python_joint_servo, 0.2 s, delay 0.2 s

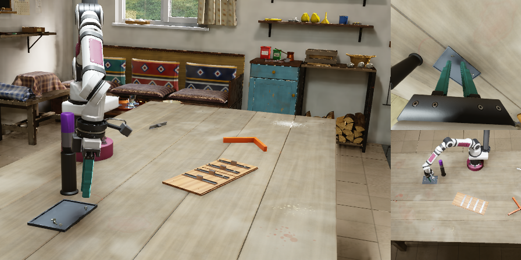R joints 59 51 79 -24 64 74, 227 -415 821, -11 0 -99, 57 -82 -6, 23. Camera 752 -1339 1242, -26 93 -25, 96 28 4
arm.servo_j([1.021, 0.886, 1.370, -0.420, 1.112, 1.284])
arm.gripper.move(0.023)

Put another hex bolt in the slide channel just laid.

arm.servo_j([1.137, 1.060, 1.082, -0.490, 1.262, 1.706])
